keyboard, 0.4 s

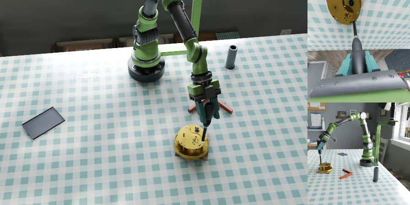R 183 982 771, 22 82 -53, 92 0 39, 39. Camera 1974, 0 76 65, 100 0 0

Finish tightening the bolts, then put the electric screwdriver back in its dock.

> a1 f11 s2 x10
